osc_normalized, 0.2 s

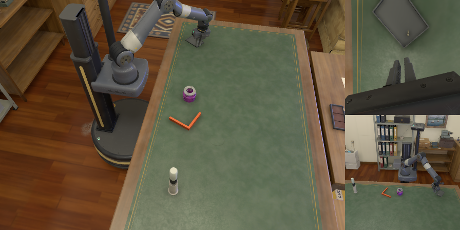R 458 387 55, -13 4 -99, 85 51 -9, 11. Base. Camera 552 -1080 1205, -11 58 -80, 98 19 0

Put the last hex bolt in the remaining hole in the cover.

[-0.012, 0.184, -0.061, -0.065, -0.112, -0.286, 0.74, 0.000, 0.000, 0.000]
